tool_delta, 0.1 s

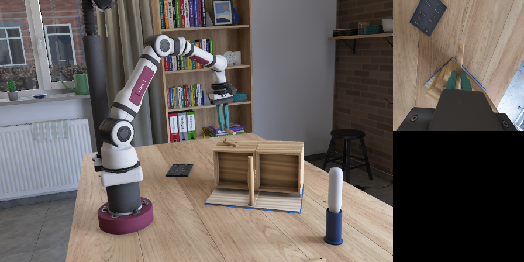R 91 311 1325, 6 100 4, 92 -7 39, 11. Camera 523, -1 23 97, 100 6 0

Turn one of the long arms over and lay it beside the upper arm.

R448507502503498494489
